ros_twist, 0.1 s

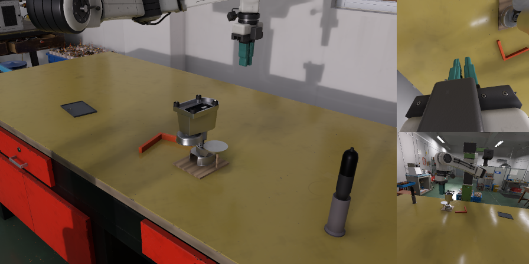R 874 -138 1034, 0 0 -100, -100 8 0, 11. Base. Camera -114 -842 1346, 67 61 -43, 68 -73 2

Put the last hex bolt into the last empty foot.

twist: {linear: {x: 0.007, y: 0.223, z: -0.057}, angular: {x: 0.00, y: -0.02, z: 1.14}}
gripper: {position: 0.011}
cmd_vel: {linear: {x: 0.000, y: 0.000}, angular: {z: 0.00}}
